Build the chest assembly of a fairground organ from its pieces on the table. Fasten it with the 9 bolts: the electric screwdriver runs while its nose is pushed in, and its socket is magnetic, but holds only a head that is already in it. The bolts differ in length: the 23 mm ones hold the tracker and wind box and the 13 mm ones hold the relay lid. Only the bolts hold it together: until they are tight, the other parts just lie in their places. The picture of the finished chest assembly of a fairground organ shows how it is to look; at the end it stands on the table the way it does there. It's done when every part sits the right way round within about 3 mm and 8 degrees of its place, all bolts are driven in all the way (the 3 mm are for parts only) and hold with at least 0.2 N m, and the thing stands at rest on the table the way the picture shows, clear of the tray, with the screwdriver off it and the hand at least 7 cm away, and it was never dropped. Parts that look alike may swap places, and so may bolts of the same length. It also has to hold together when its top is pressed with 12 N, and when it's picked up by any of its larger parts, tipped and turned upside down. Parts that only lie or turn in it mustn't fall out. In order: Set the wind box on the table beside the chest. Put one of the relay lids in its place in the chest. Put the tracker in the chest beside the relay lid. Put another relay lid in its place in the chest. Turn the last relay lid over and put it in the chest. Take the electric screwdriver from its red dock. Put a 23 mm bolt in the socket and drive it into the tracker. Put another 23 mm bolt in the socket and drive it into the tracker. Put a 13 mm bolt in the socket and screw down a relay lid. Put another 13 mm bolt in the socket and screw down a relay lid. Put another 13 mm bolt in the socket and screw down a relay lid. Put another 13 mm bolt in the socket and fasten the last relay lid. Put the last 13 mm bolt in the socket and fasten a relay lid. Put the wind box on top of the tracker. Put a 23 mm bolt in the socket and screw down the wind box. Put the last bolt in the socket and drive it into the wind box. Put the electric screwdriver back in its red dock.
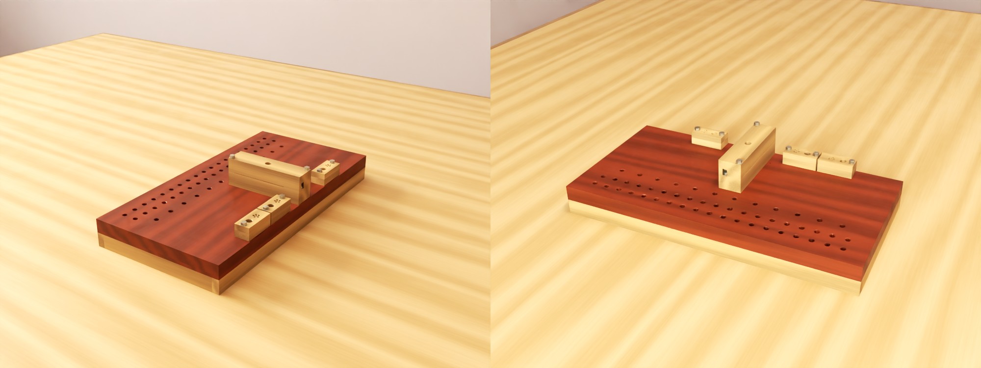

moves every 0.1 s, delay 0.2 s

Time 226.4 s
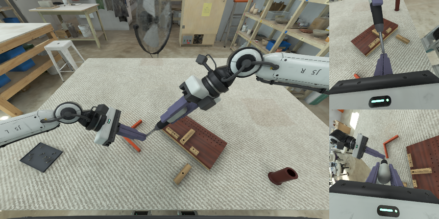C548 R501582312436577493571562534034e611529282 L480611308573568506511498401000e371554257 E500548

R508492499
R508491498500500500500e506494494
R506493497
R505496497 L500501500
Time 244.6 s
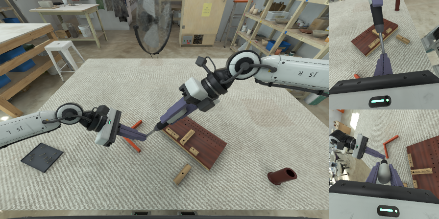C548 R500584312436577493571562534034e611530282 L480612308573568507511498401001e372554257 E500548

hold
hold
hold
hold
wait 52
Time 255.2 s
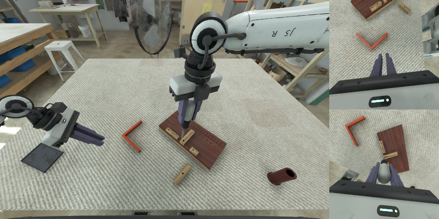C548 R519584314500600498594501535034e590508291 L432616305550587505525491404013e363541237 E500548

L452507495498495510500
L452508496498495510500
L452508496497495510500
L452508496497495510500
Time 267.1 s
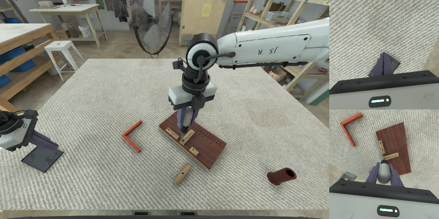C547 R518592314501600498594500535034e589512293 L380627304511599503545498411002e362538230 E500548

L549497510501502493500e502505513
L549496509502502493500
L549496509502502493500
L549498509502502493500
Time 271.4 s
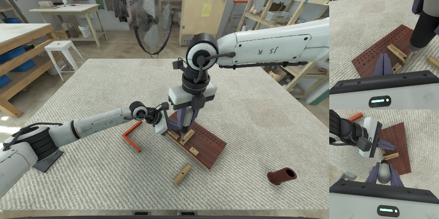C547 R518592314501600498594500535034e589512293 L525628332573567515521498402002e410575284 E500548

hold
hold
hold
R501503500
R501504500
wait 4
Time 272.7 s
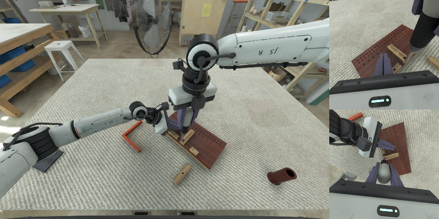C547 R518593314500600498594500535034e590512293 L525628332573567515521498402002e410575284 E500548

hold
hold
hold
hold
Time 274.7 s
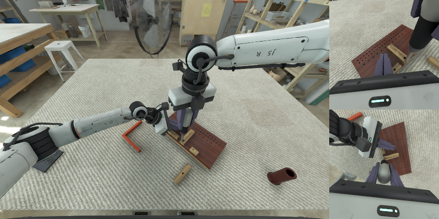C547 R518593314500600498593500535034e589513293 L525628332573567515521498402002e410575284 E500548

hold
hold
hold
hold
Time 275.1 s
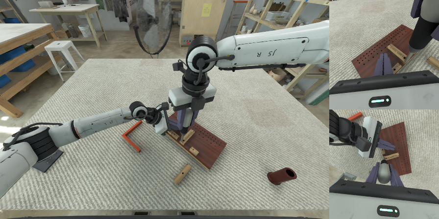C547 R518594314500600498593500535034e589513293 L526628332573567515521498402002e410575284 E500548

hold
hold
hold
hold
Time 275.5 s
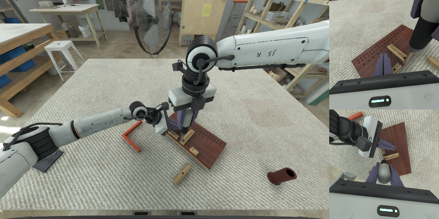C547 R518594314500600498593500536034e589513293 L526628332573567515521498402002e410575284 E500548

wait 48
R501502501 L499501500
R501501500500499500500 L500498500
R501500500 L500493500
R500498500501498499500 L500487500
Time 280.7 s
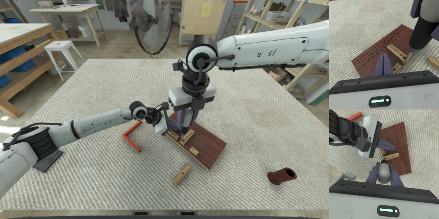C547 R518593314500600498593501536034e589513293 L525628332573567514521498402002e410575284 E500548

R500495500500498499500 L497485499
R500490500500498500500 L492485496
R500484500 L484486492500501500500
R500482499e499489496 L476489487500502500500
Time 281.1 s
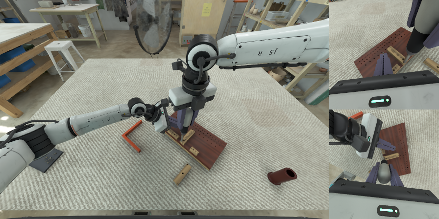C548 R518592314501600498592500538034e589512292 L524622331573567515521498402002e408573284 E500548

R499483499500500502500 L469491484499503500500
R497484499500500506500 L464492482499503500500e467489483
R495485498499501511500 L462491480500503500500
R492486497498501518500 L461491478500503500500
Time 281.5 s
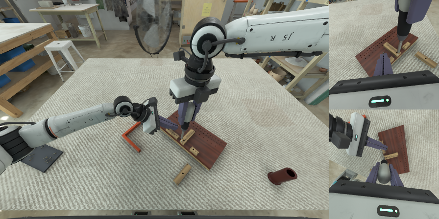C548 R518585314498600498592503539034e591509291 L513617325573567513519498402002e398569280 E500548

R489487495498501523500 L461492478499504500500
R487487495498502526500 L461493479499504500500
R486488495497502526500 L464493481500503501500
R485492495497501523500 L468494484500503501500
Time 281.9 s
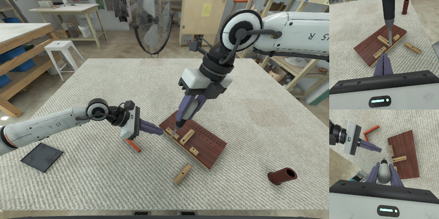C548 R514579312469595496588530537034e603514285 L496613316573567509515498401002e383564269 E500548

R486497496498501519500 L475495488
R487501498499500513500 L484497491
R490504498499500508500 L492499495499501500500
R493505499 L496500498
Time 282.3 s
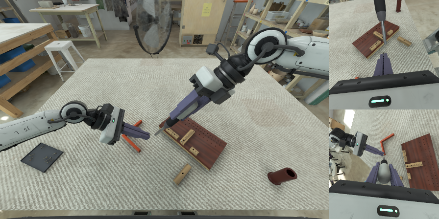C548 R508577310440580494574558533034e615525278 L483611309573568507512498401002e374558259 E500548

R496505500
L500500500
hold
hold
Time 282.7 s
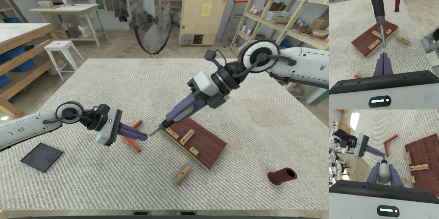C548 R505579310437577493571562533034e615528279 L481611308573568506511498401002e372557257 E500548

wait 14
R498501501
R496502503
R495504504
R495504503
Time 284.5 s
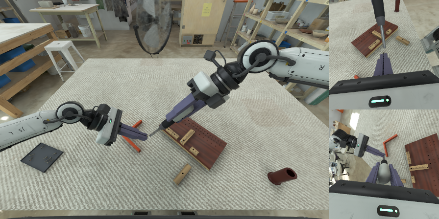C548 R505579310437577493572562533034e614528279 L482611308573568506511498401002e372558257 E500548

R496504502e497498503 L500499500
R496502501
R497501501
R498501500
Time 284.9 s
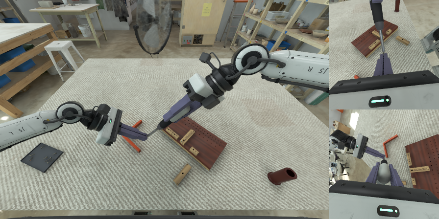C548 R503582312437577493572562533034e613529281 L482611308573568506511498401002e372558257 E500548

R499500500
hold
hold
hold
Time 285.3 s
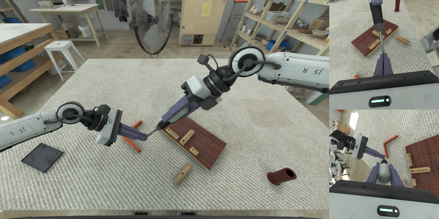C548 R502582312437577493572561533034e612529282 L481611308573568506511498401002e372558257 E500548

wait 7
R498501500
R497502500
R496504500
R495505500
R495505500
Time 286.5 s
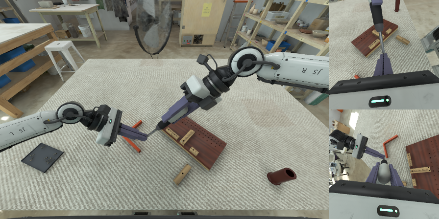C548 R501583312437577493572561533034e612529282 L481611308572569506511498401002e372558257 E500548

R496504499
R496503499
R498502499501501501500
R499500500
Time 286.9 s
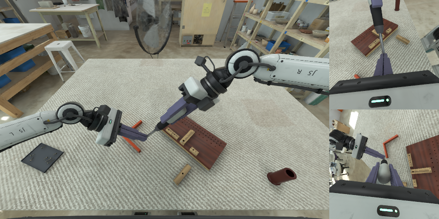C548 R500584312437577493572561533034e611529283 L481612308572569506511498401001e372558257 E500548

R501499500
R502498501
R501498500
R500499500
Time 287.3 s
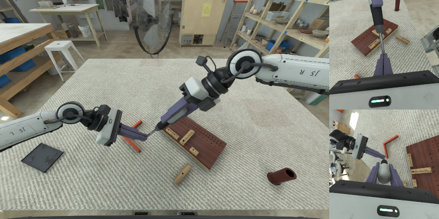C548 R501583312437577493571562533034e611529282 L481612308572569506511498401001e372558257 E500548

R500499500
hold
hold
hold
hold
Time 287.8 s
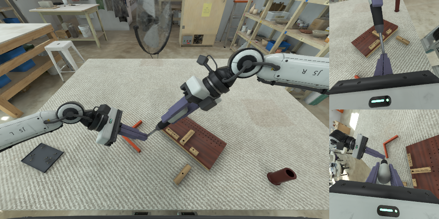C548 R501583312437577493571562533034e612529282 L481611308573568506511498401001e373558257 E500548

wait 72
L500500500500500499515
hold
hold
hold
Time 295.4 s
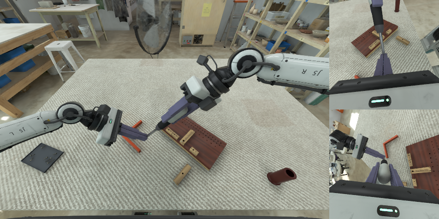C548 R501583312437577493571562533034e612529282 L481611308573568506511498401001e372558257 E500548

hold
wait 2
R501498500 L499500500
R502497500 L497498499
R503495500 L495496499
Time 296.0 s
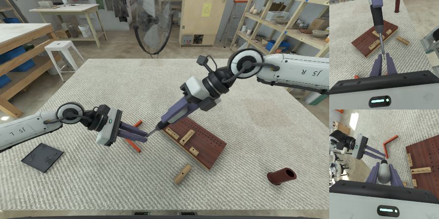C548 R501583312437577494572562533034e612529282 L481611308573568506511498401016e372558257 E500548

R506494501500500499500 L492494499500499501500
R510495503500500497500 L488494499497497501500
R517496506501500492500 L483495499493493501500
R527498510501500485500 L476499499487487503500
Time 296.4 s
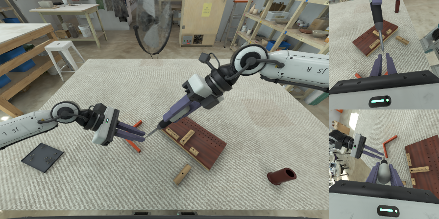C548 R503581312438578494572560533034e612528281 L479609308573568507512497401016e371556255 E500548

R535499516501500479500 L469502499482482504500
R542500521502499475500 L463505499477476505500
R546501523502499472500e479473509 L460507499474472505500
R544502521502500473500 L459507498474471505500
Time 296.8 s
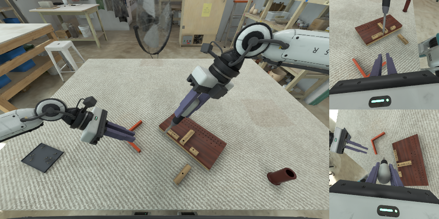C548 R516581318459591495585540534034e610522282 L467609308568573507534477409016e368552250 E500548

R536504518502500478500 L459507497475470506505
R525507512502500484500 L459506497476469506500
R515508507501500490500 L459507497476468506500
R506507503 L459506498477468506500
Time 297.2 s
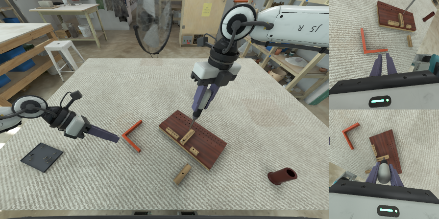C548 R533582326494600497593506535034e601512286 L449612308559580506571452448016e365546243 E500548

R501505501 L459506499479467506500
R500502500 L459505498480467506500
R500500499 L459505497480466506500
L459506498481465506500
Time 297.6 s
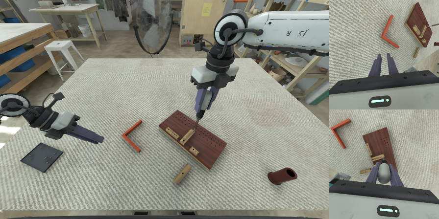C548 R535585328500600498593501535034e599512287 L430615308550587505586450506021e363542237 E500548

L458506499483465507500
L459507499484465507500
L459507499484464507500
L460507499485463506500
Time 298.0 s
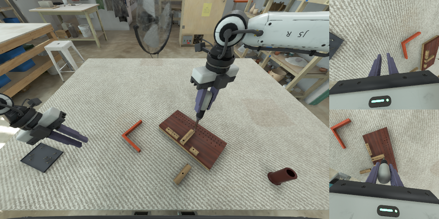C548 R535585327500600498593501535034e599512287 L410618307540592504571467562021e362539232 E500548

L459506499487463506500
L459506498488463507500
L458506498489463507500
L458505499490462507500
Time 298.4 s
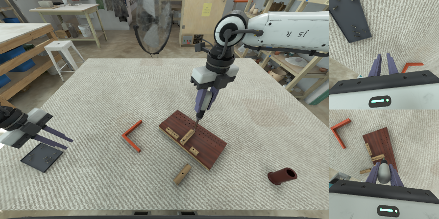C548 R535585327500600498593501535034e599512287 L391621306530595502527489596021e362538230 E500548

L458505499491462507500
L458505498492462507500
L458505498493461507500
L457505498494461508500
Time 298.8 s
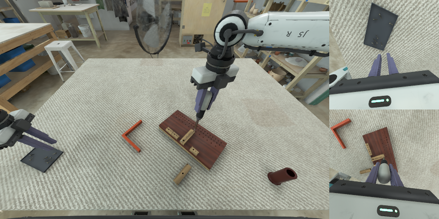C548 R535585327500600498593501535034e599512287 L372624304519598502471504596021e361537229 E500548

L458507498495462508500
L461508498497465507500
L466510498498470506500
L475512498498477505500
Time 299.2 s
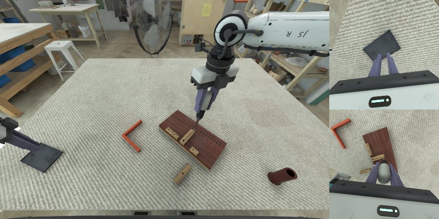C548 R535585327500600498593501535034e599512287 L353626302508600501422506563021e362538230 E500548

L484513498499485504500
L493511499500493502500
L498507500500498501500
hold
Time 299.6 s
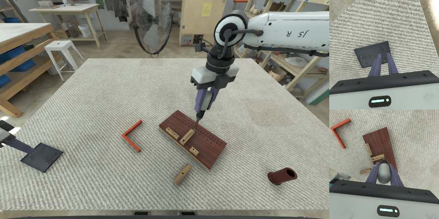C548 R535585327500600498593501535034e599512287 L344631301501600500407501536021e362540232 E500548

hold
hold
hold
hold
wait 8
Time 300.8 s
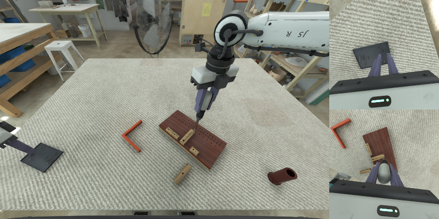C548 R535585327500600498593501535034e599512287 L343633301501600500407501536021e362540233 E500548

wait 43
R500500500 L500500500500500500496
R500502500 L500502500
R500503500 L500504500500500500495
R500503499 L500507500500499500505
R499503499 L500509500
R499503500 L500510500500499500500
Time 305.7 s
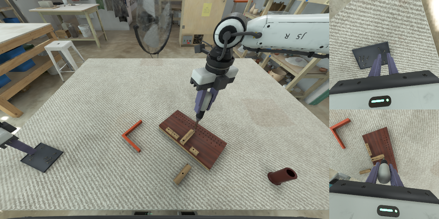C548 R535586328500600498593501535034e599513287 L343634301501600500407501535017e362541233 E500548

R500502500 L501509500
R500502500 L500507499
L499505499
L500503500
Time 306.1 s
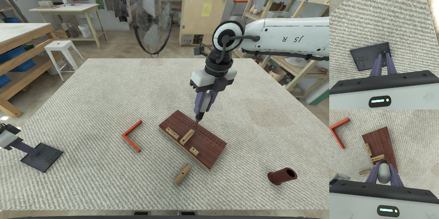C548 R535588327500600498593501535034e599514288 L344638301501600500406501534016e362542234 E500548

hold
hold
L500501500500500500484
hold
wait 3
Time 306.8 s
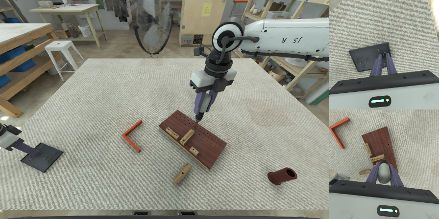C548 R535588327500600498593501535034e599514288 L343639301501600500406501534016e362542234 E500548

hold
hold
hold
hold
hold
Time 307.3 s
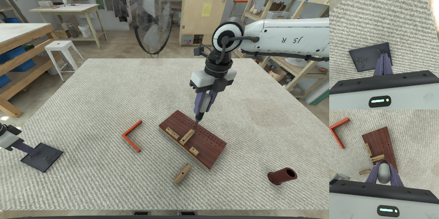C548 R535588327500600498593501535034e599514288 L343639301501600500406501534002e362542234 E500548

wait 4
L500500500
L500497500
L501494501
R500499500 L503493503
L504496503
L503501503
L502505503
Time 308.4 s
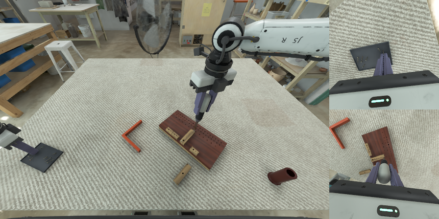C548 R535588327500600498593501535034e599514288 L344637302501600500406501534002e362542234 E500548

L501506501
L501504500
hold
L500500500500500500514
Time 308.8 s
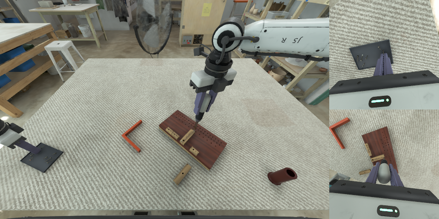C548 R535588327500600498593501535034e599514288 L345638302501600500406501534002e363543235 E500548

L500500500500500500507
hold
hold
hold
hold
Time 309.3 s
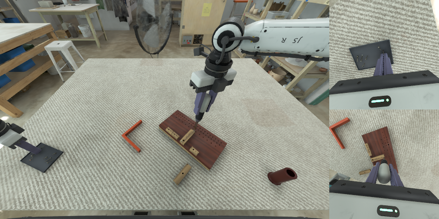C548 R535588327500600498593501535034e599514288 L345639303501600500406501534010e363543235 E500548

L499500499
L498500496
L498500494
L499501496
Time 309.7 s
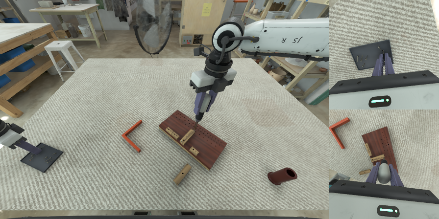C548 R535588327500600498593501535034e599514288 L345639302501600500406501534007e363543235 E500548

L499502498
hold
hold
L500501499500500500493
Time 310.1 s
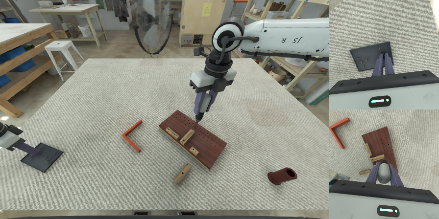C548 R535588328500600498593501535034e599514288 L345639301501600500406501534007e362542234 E500548

hold
hold
hold
hold
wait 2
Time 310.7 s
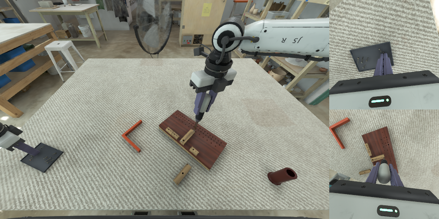C548 R535588328500600498593501535034e599514288 L345639301501600500406501534001e362542234 E500548

hold
L500501500
hold
hold
hold
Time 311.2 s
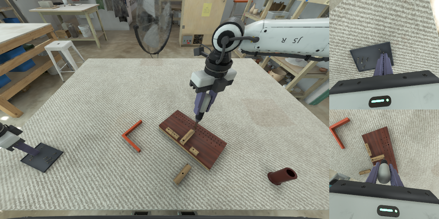C548 R535588328500600498593501535034e599514288 L344639301501600500406501534002e362542234 E500548

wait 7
R499501500 L500498500
R499502500 L499493500
R500504500 L499485500
R500506499 L502479501500501500500
R500507499 L506479501500504499500
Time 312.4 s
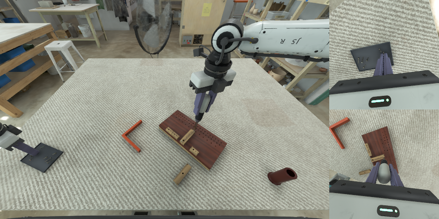C548 R535589327500600498594501535034e599514288 L344638301501600500406501534002e362542233 E500548

R500506500 L513482502501509498500
R500505500 L526487504502517496500
R500506500 L539492507502525494500
L545496507502530494500
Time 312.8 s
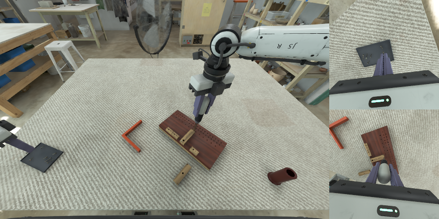C547 R535591328500600498593500535034e599515289 L347629301502600501409502541002e362539231 E500548

R500505499 L548499507503532494500
L549499507505532494500
L550498508506532493500
R500504500500500500500 L549496509506532494500
